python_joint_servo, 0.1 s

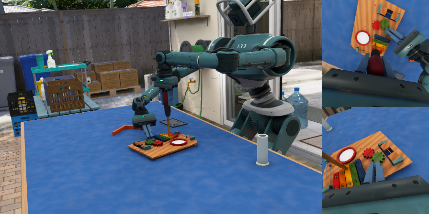R joints 68 18 -89 47 -41 50 -86, 598 -4 42, 8 82 -56, 100 -9 0, 5. L joints 92 13 -87 76 -88 94 83, 509 23 193, -1 -1 -100, 34 -94 1, 34. Torso joints 353. Base. Camera 1083 1354 520, -37 -90 -23, -92 39 -7
right.servo_j([1.187, 0.310, -1.551, 0.821, -0.721, 0.873, -1.500])
right.gripper.move(0.005)
left.servo_j([1.607, 0.234, -1.518, 1.324, -1.539, 1.634, 1.441])
left.gripper.move(0.034)
torso.move(0.353)
base.move(0.000, 0.000, 0.000)

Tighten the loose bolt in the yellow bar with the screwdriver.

right.servo_j([1.182, 0.300, -1.560, 0.805, -0.728, 0.876, -1.500])
right.gripper.move(0.008)
left.servo_j([1.606, 0.234, -1.520, 1.325, -1.541, 1.634, 1.442])
left.gripper.move(0.000)
